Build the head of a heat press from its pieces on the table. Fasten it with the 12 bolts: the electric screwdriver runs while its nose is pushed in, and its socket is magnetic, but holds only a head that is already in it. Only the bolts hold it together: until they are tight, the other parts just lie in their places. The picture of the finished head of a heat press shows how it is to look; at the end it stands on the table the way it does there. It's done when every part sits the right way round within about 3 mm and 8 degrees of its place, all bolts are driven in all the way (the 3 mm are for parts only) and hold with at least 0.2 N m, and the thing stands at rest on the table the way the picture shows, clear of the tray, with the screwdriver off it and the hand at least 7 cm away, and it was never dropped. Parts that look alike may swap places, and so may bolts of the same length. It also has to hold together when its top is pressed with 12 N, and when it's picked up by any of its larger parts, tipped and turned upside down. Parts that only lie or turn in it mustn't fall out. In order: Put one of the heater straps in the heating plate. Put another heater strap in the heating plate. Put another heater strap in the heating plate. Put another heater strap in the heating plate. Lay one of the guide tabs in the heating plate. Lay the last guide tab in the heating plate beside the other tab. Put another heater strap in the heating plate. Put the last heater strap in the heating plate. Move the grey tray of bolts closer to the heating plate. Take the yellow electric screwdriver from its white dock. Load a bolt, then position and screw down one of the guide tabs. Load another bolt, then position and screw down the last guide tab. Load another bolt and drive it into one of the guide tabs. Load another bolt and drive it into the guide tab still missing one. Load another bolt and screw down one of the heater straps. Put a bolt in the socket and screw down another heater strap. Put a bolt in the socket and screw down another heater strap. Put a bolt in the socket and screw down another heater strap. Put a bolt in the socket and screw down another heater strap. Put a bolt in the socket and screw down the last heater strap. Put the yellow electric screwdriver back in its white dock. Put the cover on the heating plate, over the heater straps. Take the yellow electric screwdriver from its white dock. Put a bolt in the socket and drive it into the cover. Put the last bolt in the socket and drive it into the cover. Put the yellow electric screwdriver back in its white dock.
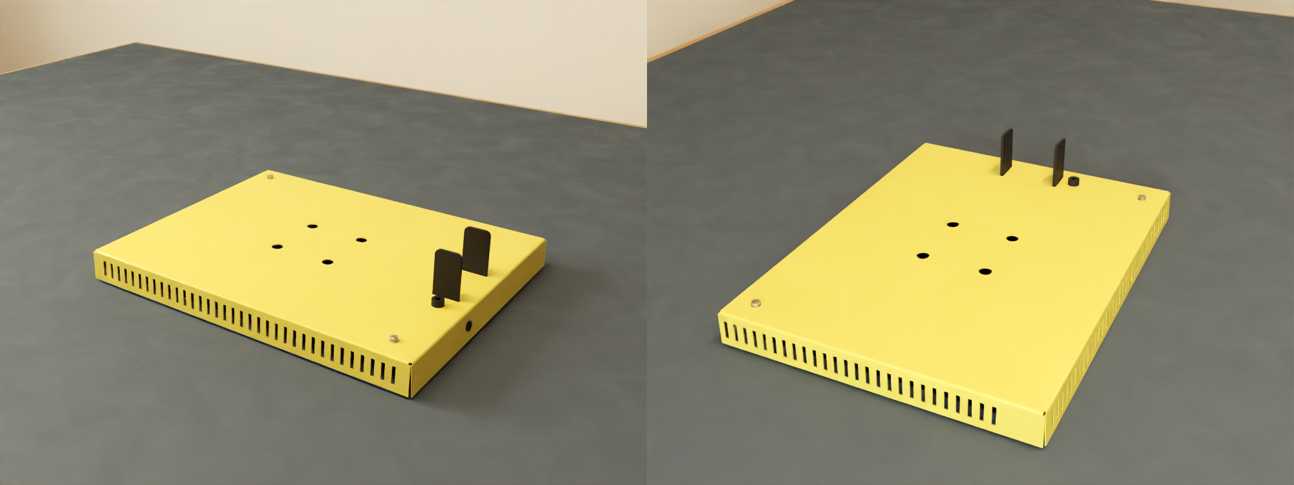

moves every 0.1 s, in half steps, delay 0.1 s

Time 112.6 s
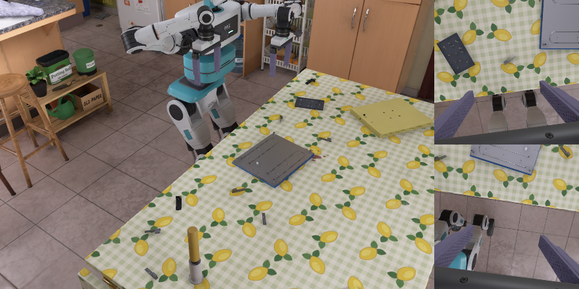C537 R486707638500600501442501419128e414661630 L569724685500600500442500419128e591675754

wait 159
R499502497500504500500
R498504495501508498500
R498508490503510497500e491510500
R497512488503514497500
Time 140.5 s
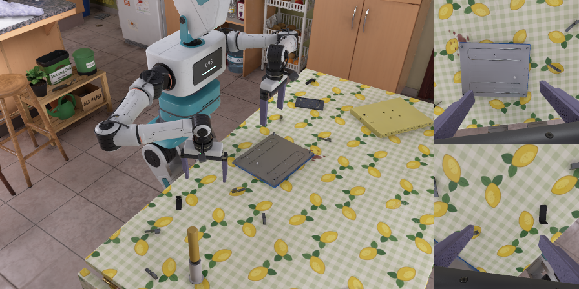C537 R485754530502599516401500514128e408694518 L549724587501600500443501418128e571675657

hold
R498500499
hold
L500500500
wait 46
R504502502500504500490 L505504502500500500494
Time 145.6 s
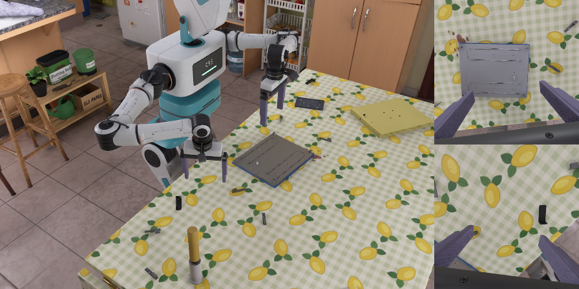C537 R485754530502599516401500514128e408694518 L549724587501600500443500418128e571675657

R512510508499516502500 L519512511e507492518
R523518517496530505469 L539522522500498500482e513492534
R537524525495544506500 L558530532
R548530530494552508460 L571538542500498500487
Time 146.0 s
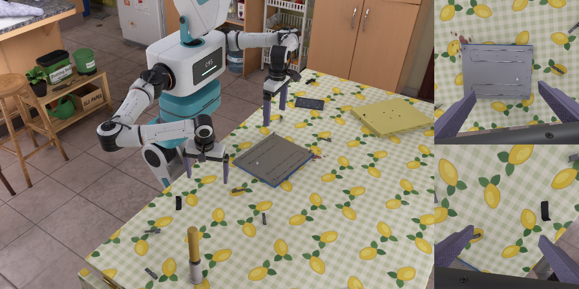C537 R487756531502599514404498526118e411695517 L554726589501600500444501417111e573674661

R551534534492556508478 L578542546500498500500
R551536534491558505476 L583544545500498500488e519522556
R552538532492560503500 L583544545500496500500
R552540532492560503477 L583544545500496500487
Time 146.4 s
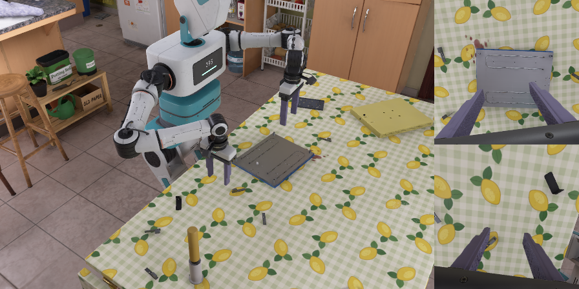C537 R498763538501600508423496563054e425700515 L571735599500600500445500417086e577680673

R549540533492560503500 L584546548
R546542529493556501488 L582546547501498498488
R535552524496544500500 L579550544501498498500
R523556517496530498500 L580554542500498500487
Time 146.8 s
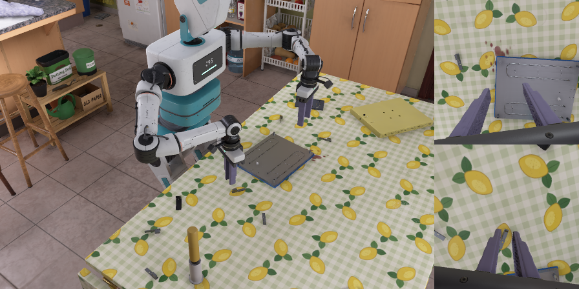C537 R509773545500600502458498591021e439707516 L589745609500600500447500415061e580685683

R511548509 L580552542500496500500
R503532503499504497500 L582548543501496498488e501512518
R500514500e498506499 L580544542
R498502499500500500500 L582540541499498497489
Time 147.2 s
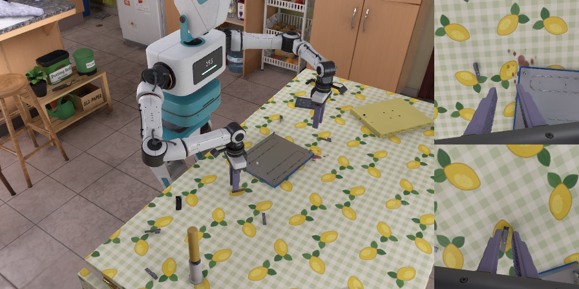C537 R512783547501600500471500596021e443713518 L607757618500600501448500414036e580690688

L580542542
L570542540501496498495
L553530528
L532516516
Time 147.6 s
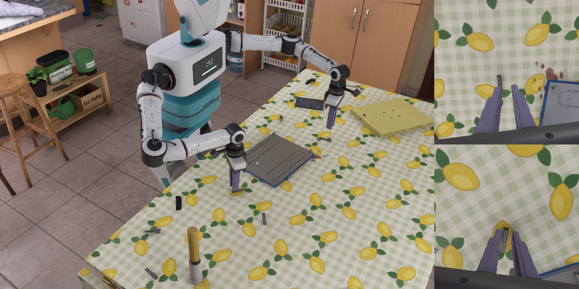C537 R511783547501600500471500596021e442712518 L624766627500600501450500413020e580693687

R500500500 L514508508
L504502502
hold
L500498500500500500500
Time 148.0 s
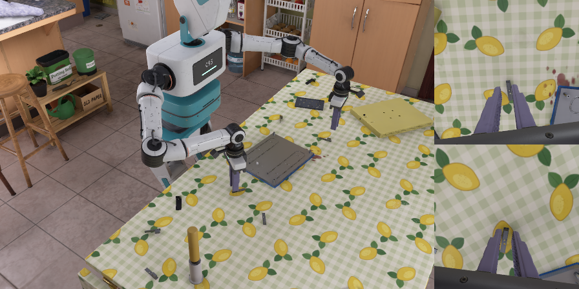C537 R511783547501600500471500596021e442712518 L628768629500600501450501413020e580695686

L500500500
hold
hold
hold
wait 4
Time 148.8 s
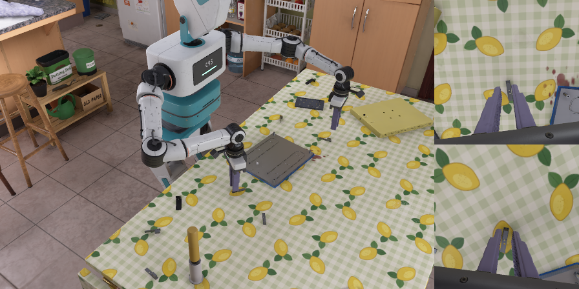C537 R511783547501600500471500596021e442712518 L628768629500600501450501413020e580695686

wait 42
R501506498
R502516496
R502520496
R501516498
R503510499
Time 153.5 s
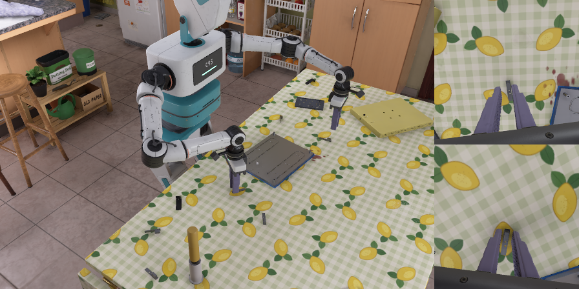C537 R512786547501600500471500596021e443713518 L628768629500600501450501413020e580695686

hold
R500500500
R500500500500500500479
hold
R500500500
hold
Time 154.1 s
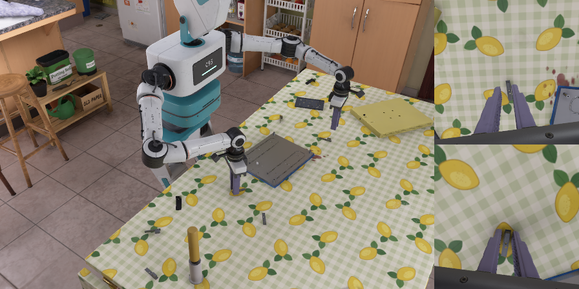C537 R512787547501600500471500596021e443714519 L628768629500600501450501413020e580695686

hold
hold
hold
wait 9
R500492500 L497506501
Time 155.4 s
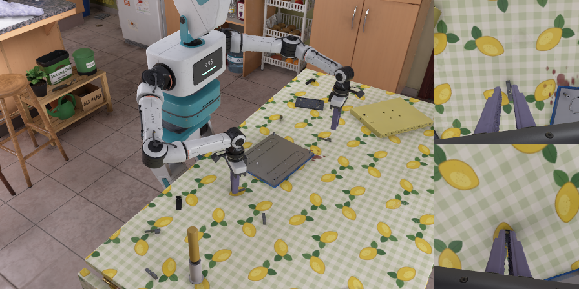C537 R512787547501600500471500596007e443714519 L628768629500600501450501413020e580695686

R500474500 L492520503
R504456502500494500500 L489536506500502500500
R515446506500478500500 L487552505
R528452515500462500500 L488556503500502500500
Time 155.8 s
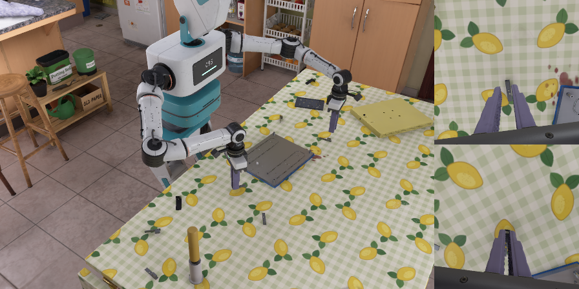C537 R513780547501600500467500594007e443712518 L626774630500600501450501414020e579697688

R543472521500448500500 L495546502
R553488524499438502500 L500530500
R557494523500434500500
R556496523500434500500
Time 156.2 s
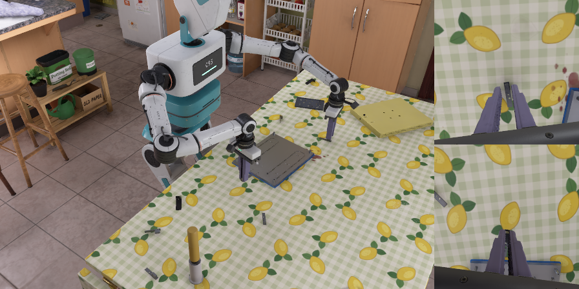C537 R523775551500600501432500573007e453709519 L625783631500600501449501414020e579701688

R554496522499434497500
R553498524499434497500 L500500500
R554498522500434500500
R552498521500434500500
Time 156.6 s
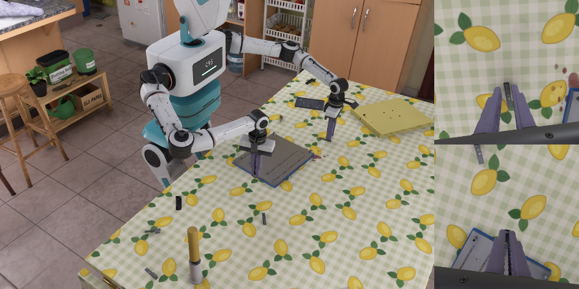C537 R535774556500600501405500531007e465708523 L625783630500600501449501414020e579701688

R552496521501434498500
R551496523501434498500
R551496523498434499500
R553496524498434499500
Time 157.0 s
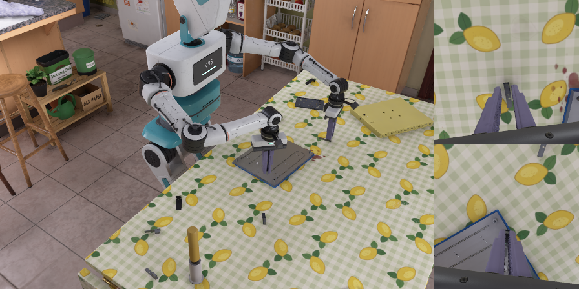C537 R547774561500600501402500481007e476706529 L625783630500600501449501414020e579701688

R553498524500434500500
R549506522501438498500
R542524519499448497500
R529538513499464497500
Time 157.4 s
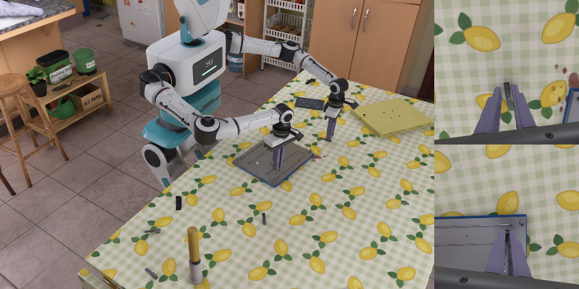C537 R558774566500600501422500438007e487704537 L625783630500600501449501414020e579701688

R514544508500482500500
R503536503500494500500
R498518499
hold
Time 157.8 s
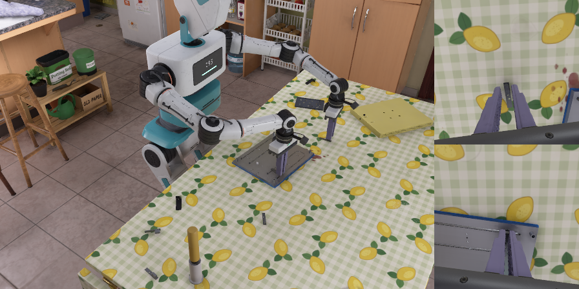C537 R561783568499600501430500428007e490707542 L625783630500600501449501414020e579701688

hold
hold
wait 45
R499502502 L500506500
R498506505 L501512498
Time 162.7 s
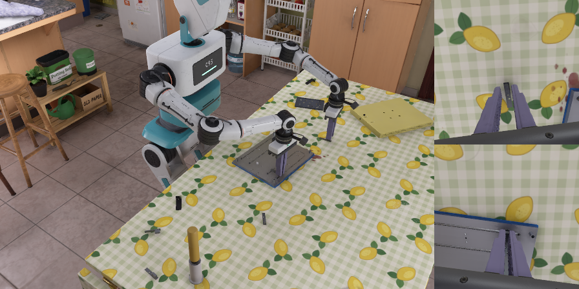C537 R560783567500600501430500428007e490708542 L625783630500600501449501414020e579701688

R499510508 L501518498
R500510504 L501518498
R499508502 L500512500
L500504500
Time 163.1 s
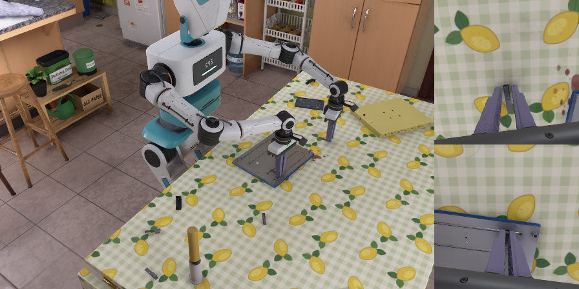C537 R560784568499600501430500428007e490708542 L625786630500600501449501414020e578703686

hold
L500500500500500500480
hold
hold
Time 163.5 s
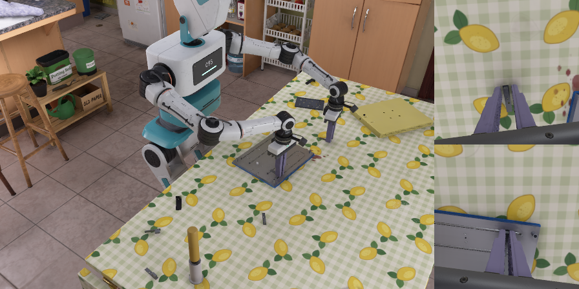C537 R560784569500600501430500428007e490709542 L625786630500600501449501414018e578703686

hold
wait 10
R502504501500500500515
R502504501500500500513
hold
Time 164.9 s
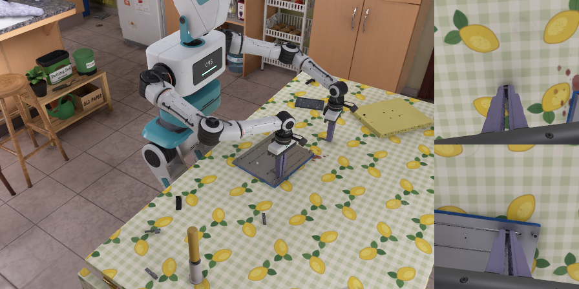C537 R560784569499600501430500428007e490709542 L625786630500600501449501414007e578703686

hold
hold
hold
hold
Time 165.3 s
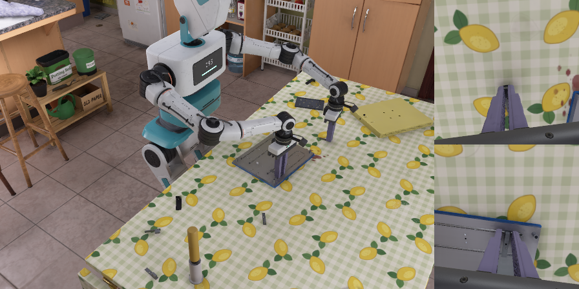C537 R560785569499600501430500428020e490709542 L625786630500600501449501414007e578703686

R497488501 L502488501
R498472499 L502468501
R496456489500504500500 L488452497e504472515
R491450472500510500500 L468448492500504500500
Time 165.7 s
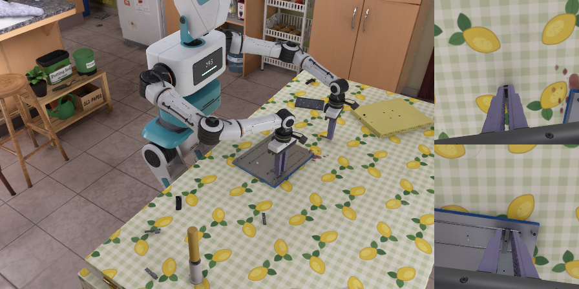C537 R560781569500600501430500429020e490707542 L625782630500600501449501414007e579702687

R485458450500516500500 L441458489499506502500
R479472429500524500500 L415476489499508502500
R472484415502528501500 L403490487501510503500
R470492406500530500500 L401494487501510503500
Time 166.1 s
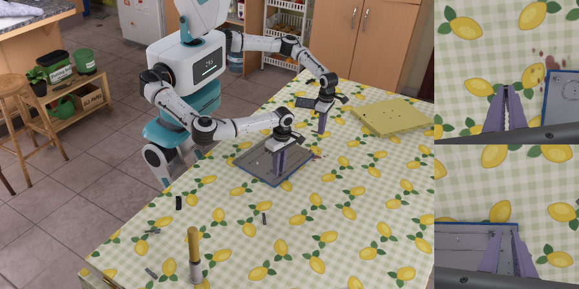C537 R556773556500600501420500440020e485703535 L611774628501600500445501417007e579697695

R472494406500530500500 L401496487499510502500e498494519
R473492409500530500500 L401496487499510502500
R474492410500532500500 L401496487501510503500
R476494411500532500500 L399498486501510503500
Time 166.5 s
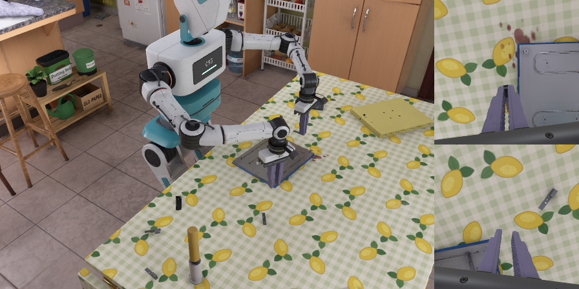C537 R549771535500600501408501460020e475701527 L589773625501600500439501421007e579696699

R475494412500530500500 L400498484499510502500
R470492415499530502500 L403498483499510502500
R469492418499528502500 L417510485501510503500e502504475
R473492422500528500500 L437530489
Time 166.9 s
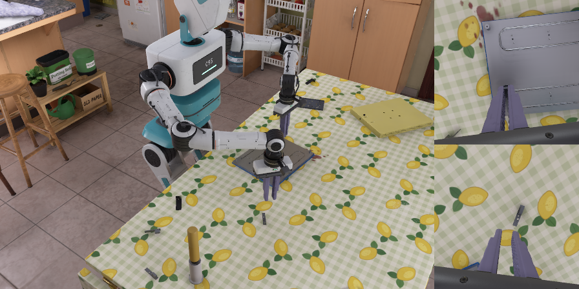C537 R543769516500600501402500482020e469700523 L568773622501600500433500426007e579698697

R480494436498524499500 L460540496500504500500
R487496455498516499500 L482540501
R492498473500508500500 L497528503
L501512503
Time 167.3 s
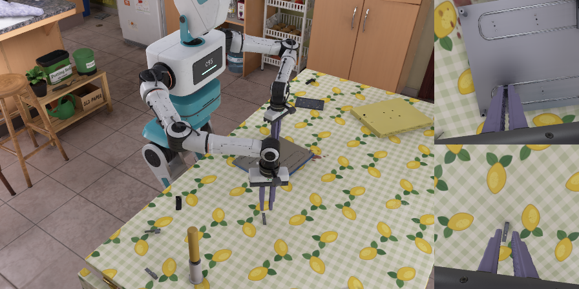C537 R539768504501600501400501498020e465699521 L560781621501600500431500428007e579701693

hold
R502500501497500501500
hold
R500500500
